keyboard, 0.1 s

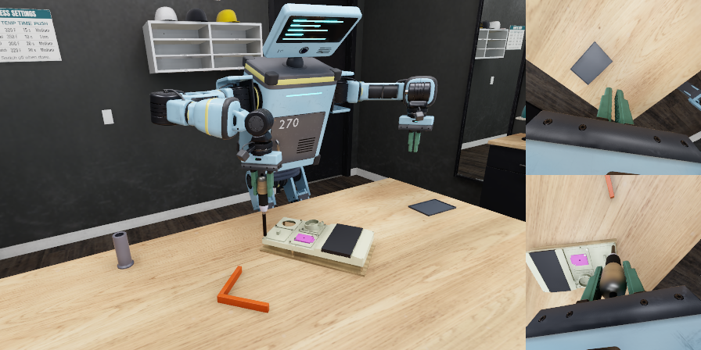R -16 336 870, 0 100 0, -93 0 36, 34. L 559 299 1157, -1 100 -1, -84 0 54, 7. Base. Camera 1294, -2 31 95, 100 5 0

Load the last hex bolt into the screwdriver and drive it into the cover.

R> x34
